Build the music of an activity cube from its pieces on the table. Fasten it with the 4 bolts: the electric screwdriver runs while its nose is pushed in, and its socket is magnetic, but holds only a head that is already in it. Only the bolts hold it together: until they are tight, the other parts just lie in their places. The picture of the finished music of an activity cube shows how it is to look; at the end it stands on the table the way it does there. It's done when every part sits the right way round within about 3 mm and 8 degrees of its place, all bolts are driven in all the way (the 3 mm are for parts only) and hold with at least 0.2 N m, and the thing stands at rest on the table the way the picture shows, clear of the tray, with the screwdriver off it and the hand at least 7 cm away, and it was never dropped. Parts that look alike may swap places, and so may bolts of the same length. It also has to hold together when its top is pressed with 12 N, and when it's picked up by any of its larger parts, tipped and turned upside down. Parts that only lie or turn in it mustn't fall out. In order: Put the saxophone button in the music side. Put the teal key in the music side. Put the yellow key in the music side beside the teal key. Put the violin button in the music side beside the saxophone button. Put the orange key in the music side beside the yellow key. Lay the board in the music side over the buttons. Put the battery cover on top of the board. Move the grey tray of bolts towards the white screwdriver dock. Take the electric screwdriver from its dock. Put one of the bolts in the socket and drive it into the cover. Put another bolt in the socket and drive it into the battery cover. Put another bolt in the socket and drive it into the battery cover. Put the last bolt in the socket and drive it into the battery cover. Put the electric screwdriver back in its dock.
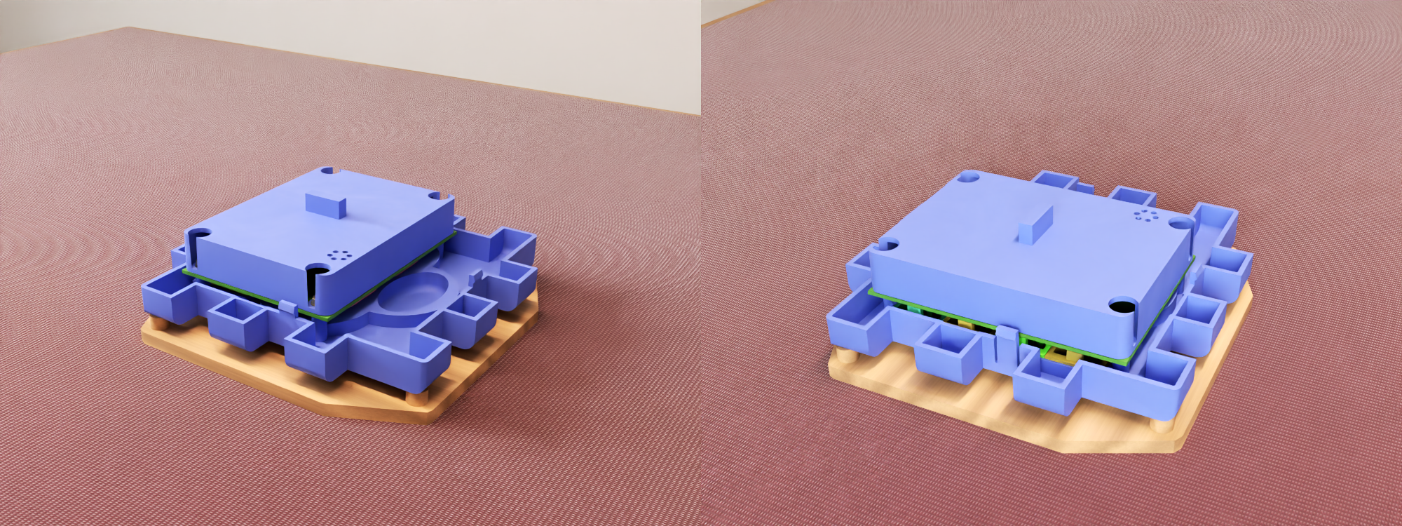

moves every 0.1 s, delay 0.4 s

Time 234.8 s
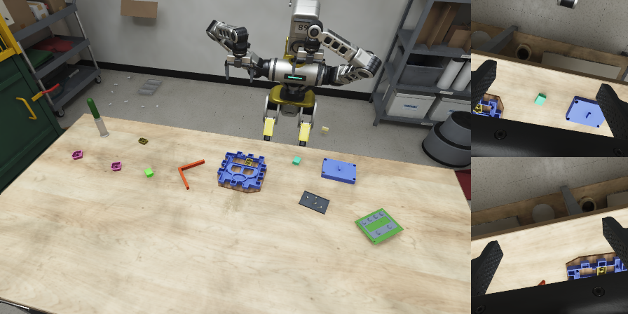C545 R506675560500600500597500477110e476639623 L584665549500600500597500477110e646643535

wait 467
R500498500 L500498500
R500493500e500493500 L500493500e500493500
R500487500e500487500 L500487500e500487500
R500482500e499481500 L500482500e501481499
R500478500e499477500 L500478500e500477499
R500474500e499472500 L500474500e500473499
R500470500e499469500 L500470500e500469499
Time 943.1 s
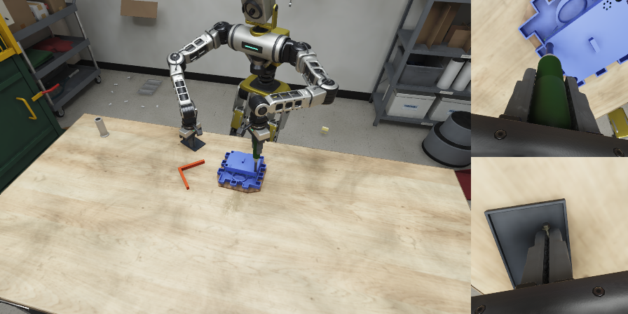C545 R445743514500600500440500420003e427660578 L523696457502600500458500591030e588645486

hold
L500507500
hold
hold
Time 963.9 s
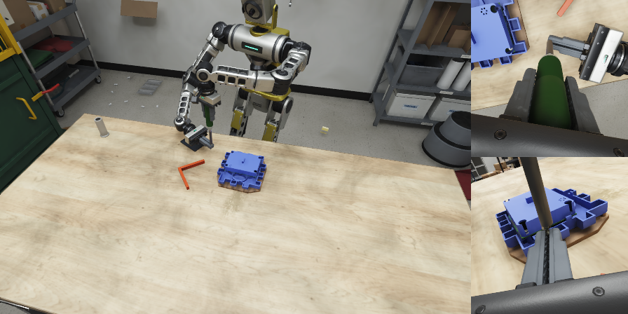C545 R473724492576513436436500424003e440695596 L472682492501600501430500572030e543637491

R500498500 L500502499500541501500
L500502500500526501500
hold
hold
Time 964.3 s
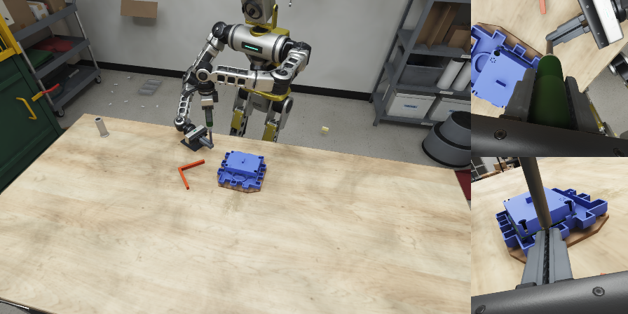C545 R473724492576513436435500424003e440695596 L472682492502600500506499600030e543637492

hold
hold
hold
hold
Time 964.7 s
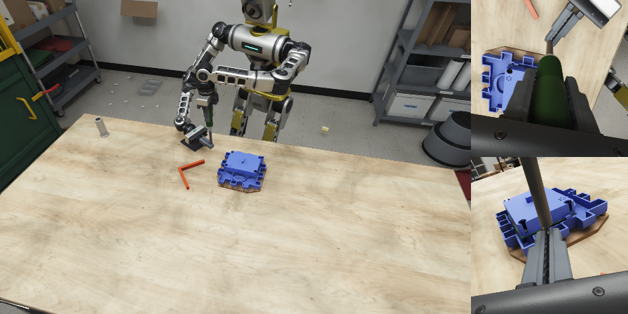C545 R473724492576513436435500424003e440695596 L472682492501600500529499596030e543638491

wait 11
L500501500
L499499500
L499495499500498500500
L499493500500492500500
L499491500500485501500
L500490501499474501500
L501492502499463500500
L502494502500457500500
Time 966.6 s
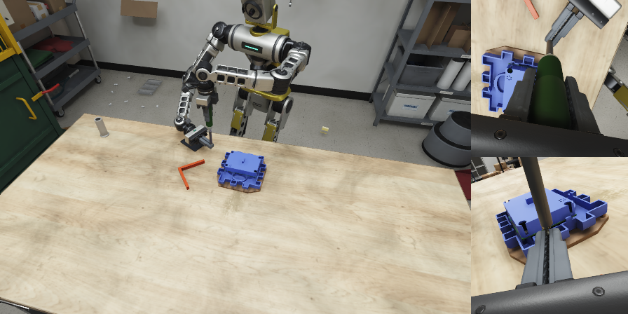C545 R474723492576512436436500424003e440695595 L472681492502600500527499596030e543637492

L502495502500456500500
L502495502500455500500
L502495502500455500500
L502495502500457500500
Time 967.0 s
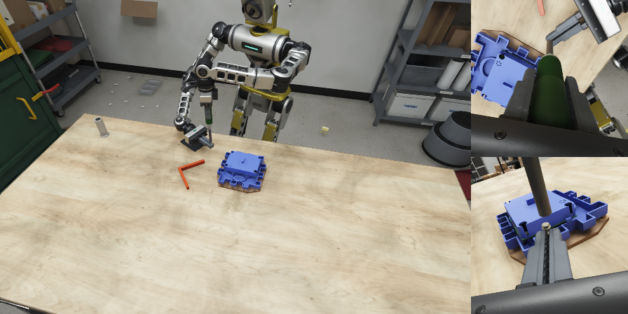C545 R474723492576512436436500424003e440695595 L472678492501600500482500598030e543635492

L502496502500461499500
L501497502500471499500
L501497501500482500500
L501498500500491500500
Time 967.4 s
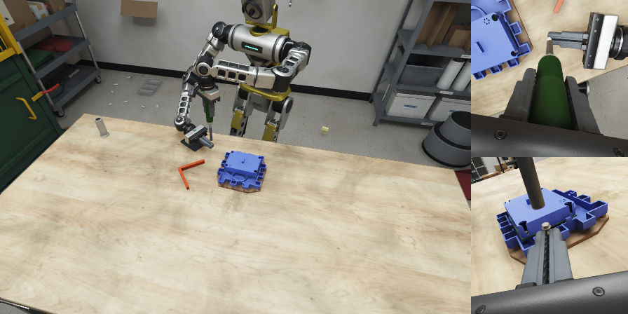C545 R474723492576512436436500424003e440695596 L473676493500600500430500572030e544635491

hold
hold
hold
hold
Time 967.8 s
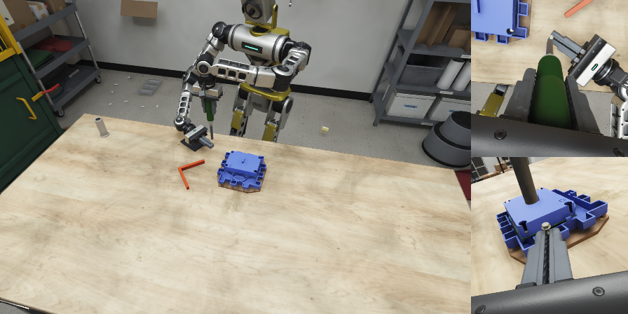C545 R473724492576512436436500424003e440695596 L474675494501600501406501534030e544634491

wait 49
L499500499
L498502497
L497505497
L497508498
L498508498
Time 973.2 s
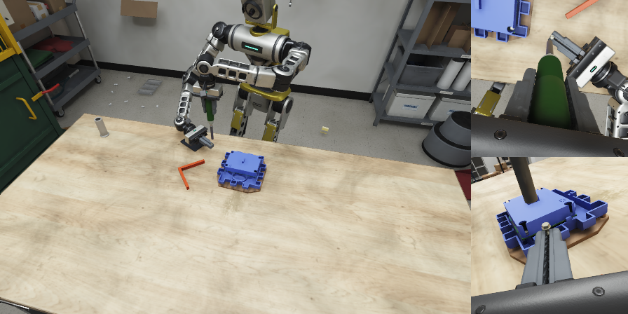C545 R473723492576512436436500424003e440695596 L474675494501600501405501532030e544634491

L499508499
L500506500
L501504500
L501502500
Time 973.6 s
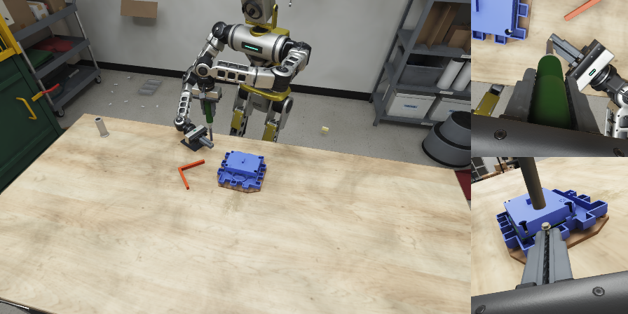C545 R473723492576512436436500424003e440695596 L473678492501600501405501532030e543635492

hold
L500501500
L500502500
L500502501500505500500
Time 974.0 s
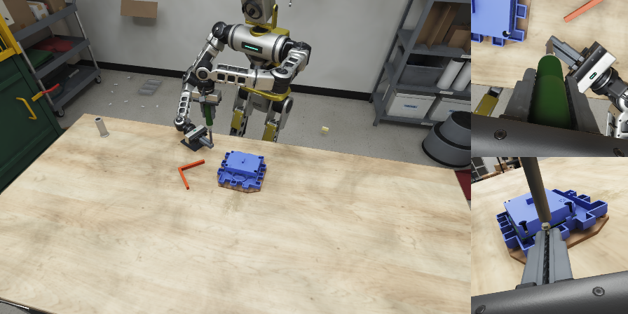C545 R473723492576512436436500424003e440695596 L473681492501600501405501532030e543636492

L500500501500512500500
L500500501500526500500
L500500501500539500500
L500500500500547500500
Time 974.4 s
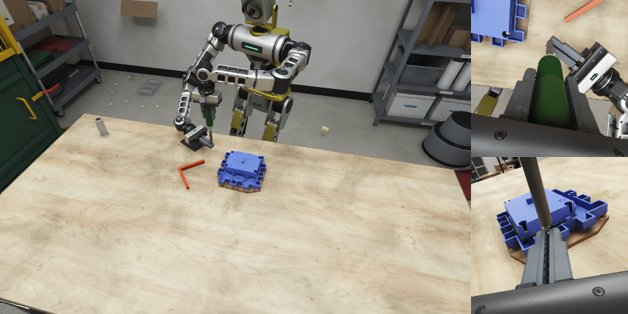C545 R473724492576512436436500424003e440695596 L473682492501600501405501532030e543637491

L500500500500550500500
L500500500500550500500
L500500500500550501500
L500500500500547501500
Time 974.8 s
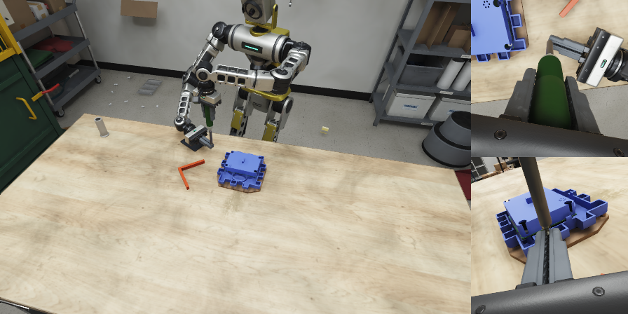C545 R473724492576513436436500424003e440695596 L473682493501600500424501564030e543637492

L500501500500541501500
L500501500500526501500
hold
hold
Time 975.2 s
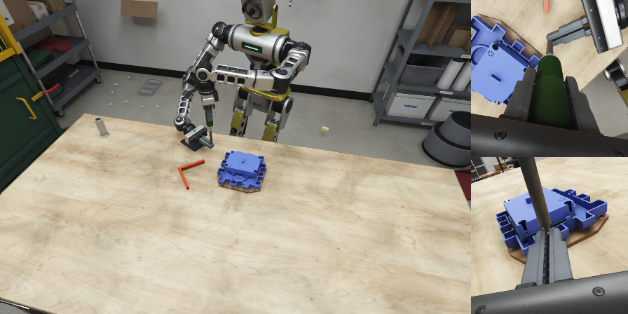C545 R473724492576513436435500424003e440695596 L473682493502600500497500600030e543637491

hold
hold
hold
hold
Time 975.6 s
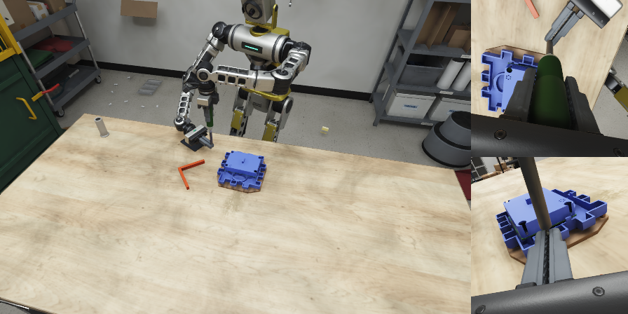C545 R473723492576512436435500424003e440695596 L473682492501600499528500596030e544637491

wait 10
R500500500500500500514
R501500500500500500512
R501500501
hold
hold
hold
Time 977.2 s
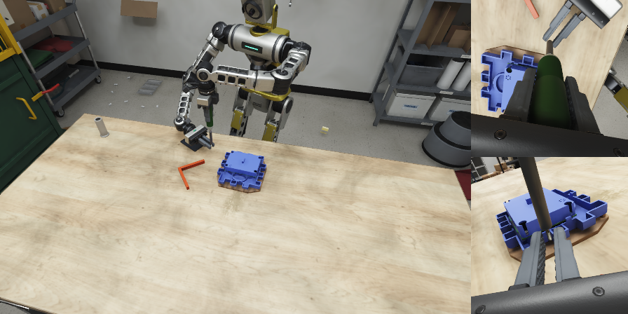C545 R473723492576512436436500424017e440695596 L473682493501600499528500596030e544637491

hold
hold
hold
hold
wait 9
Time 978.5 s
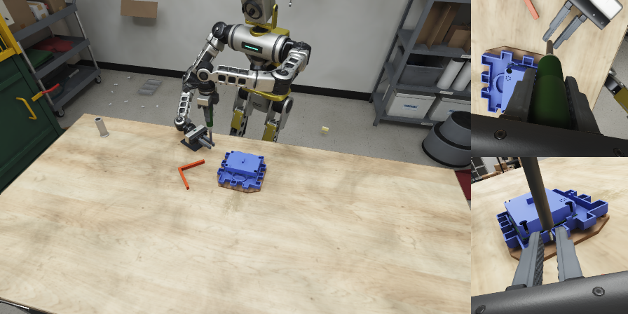C545 R474724492576512436435500424015e440695596 L473682493500600499528501596030e544637491

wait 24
R499500500 L500498500
R497500502 L500495500
R494499504 L500490500
R487499504500500501500 L502485500
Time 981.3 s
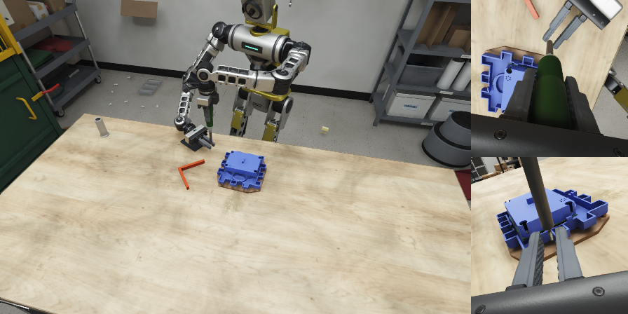C545 R474724492576512436435500424015e440695596 L473682493500600499528501596030e544637491

R479498502500500503500 L507481499500501500500
R471498498500501508500 L515481496500503500500
R468500495499501515500 L523484494500505500500
R468501495499501523500 L529489492500505500500
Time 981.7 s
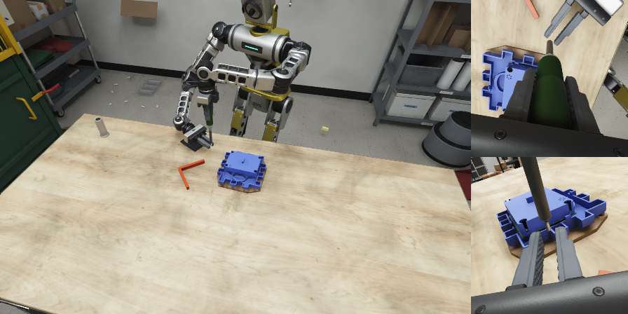C545 R471723493576513436435500424015e439695597 L473679493500600499528500596030e544636491

R469502498500501529500 L532493492500505500500
R471502502500499532500 L534496491500506500500e533496492
R473502506501497532494 L535499491500506499500e536491494
R476502510502496532500 L535502491500505499500
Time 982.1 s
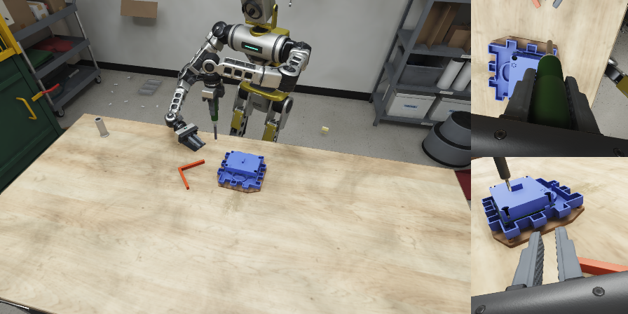C545 R459723492572524435436488424015e435691596 L480673491500600499533501594030e549633489

R478502513503495532500 L534503492501504500500
R481503517505493532500 L534505492501504500500
R483502520507491531500 L534506491500505499500
R486503522508490530500 L534508491500505499500
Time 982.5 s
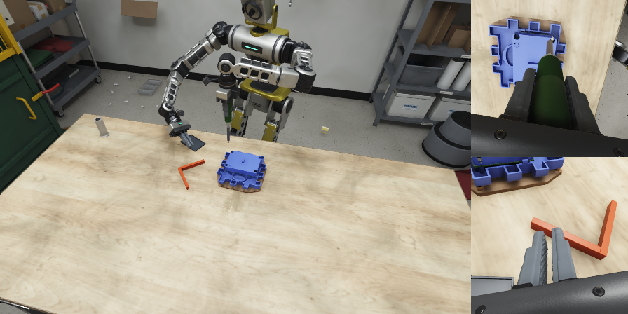C545 R447724493554555437450461423008e425681598 L495672487500600499541501591030e564631486

R488504523509490529500 L534508490500505500500
R492505525511489529500 L532510490500505500500e533504505
R495505527513488528500e497481492 L530512492500506500500
R499506528515487527500 L526515494500506499500
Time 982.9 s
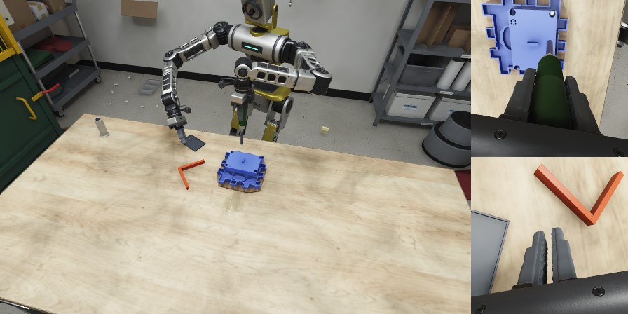C545 R438726502525582449486450414008e417666601 L512675482501600499548500588030e583634485

R502506529516487525500 L521516495500505499500
R507508530516488522500 L514514497500504500500
R510507527515489519500 L507508499500503500500
R510506521512492513500 L503504501
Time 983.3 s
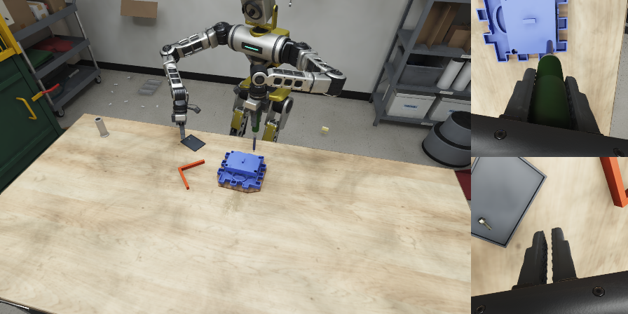C545 R435728514494594466520468407008e415658598 L525681479501600499555500583030e596637487

R507505513508496508500
R504503507
hold
hold
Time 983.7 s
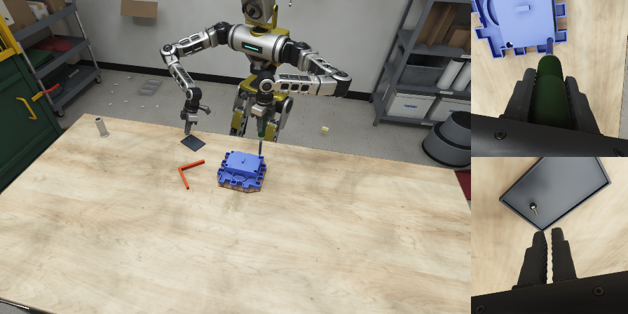C545 R438730525472594482540494408008e417656594 L529685478501600499559500581030e600638489

hold
hold
hold
hold
hold
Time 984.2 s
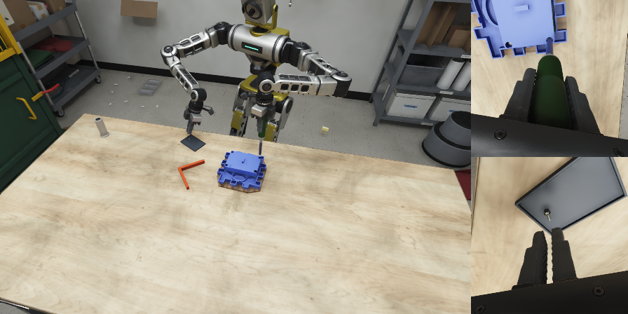C545 R440731527468594486542501409008e418657591 L529685478501600499559500581030e600639489

hold
hold
hold
hold
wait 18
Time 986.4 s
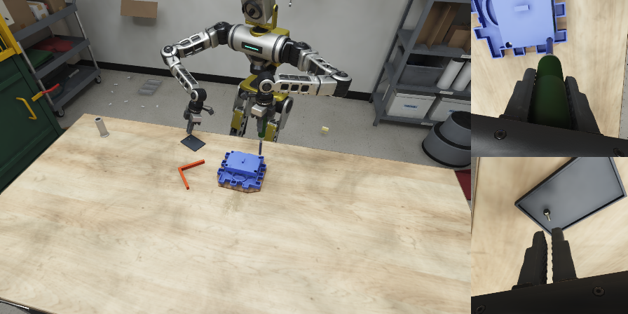C545 R440731527468594486541501409008e418657591 L529685478501600499559500581030e600639489

hold
hold
hold
hold
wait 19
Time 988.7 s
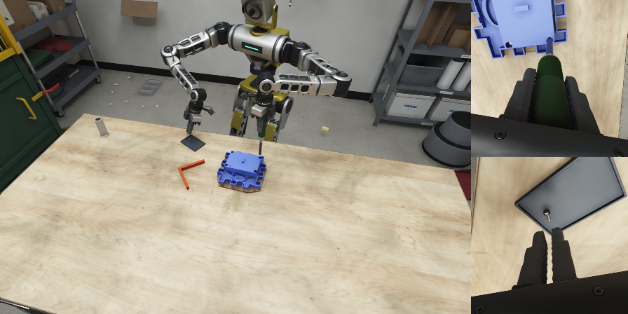C545 R440731527468594486541501409008e418657591 L529685478501600499559500581030e600639489

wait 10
R499502500 L500500500
R497508500 L500502499
R495514499 L500505499
R495518498 L500507499
R495518497500499500500 L500508500
R495514498 L500508500
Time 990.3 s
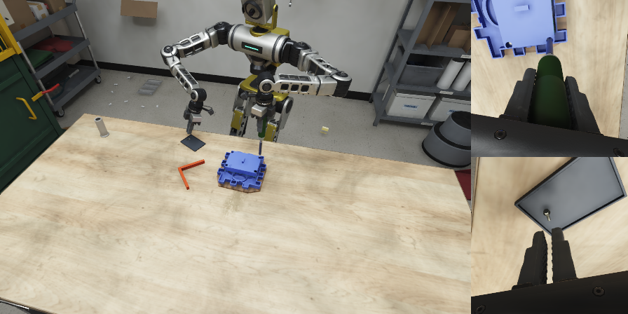C545 R440732527468594486541501409008e418657591 L529686478501600499559500581030e600639489

R496509498 L500506501
R497506499
R498504499
R499503499
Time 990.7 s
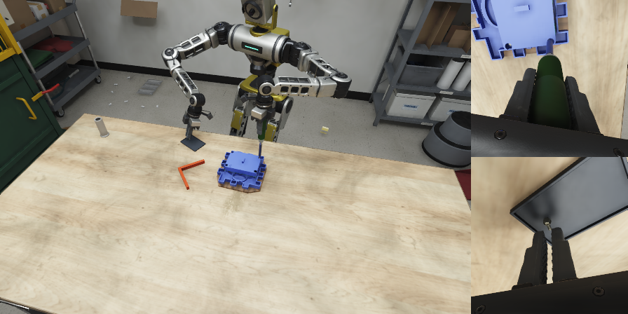C545 R437740526469594486542501409008e420661590 L529689478501600499559500581030e600640489

R500502499
R500501500
hold
R500500501500500500493
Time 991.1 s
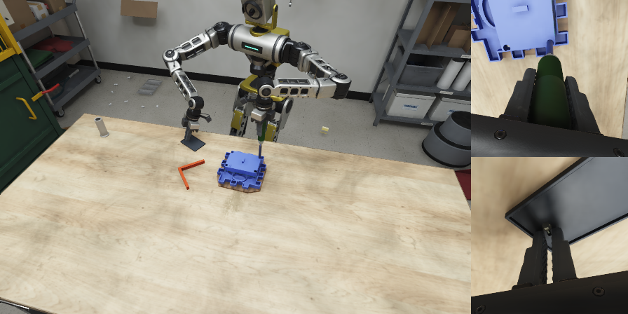C545 R436742525469594486542501409008e420661590 L529690478501600499559500581030e600640489

hold
hold
hold
hold
